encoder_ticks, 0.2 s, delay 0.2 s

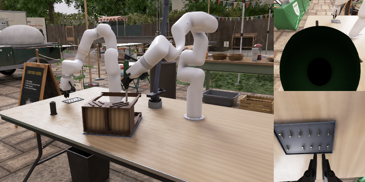R joints -55 4 -8 149 -18 19 -129, 241 -694 55, -3 -19 -98, 99 -13 0, 12. L joints 10 -15 -3 134 57 65 71, 450 121 290, 4 -78 -63, -100 -4 -1, 29. Camera 1466 958 544, -77 -59 -23, -60 80 -3
1425,2089,1954,3745,1847,2267,580,12,2157,1880,2018,3576,2697,2783,2855,29

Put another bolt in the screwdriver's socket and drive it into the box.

1426,2089,1954,3745,1846,2267,582,12,2158,1885,2020,3582,2700,2777,2848,0
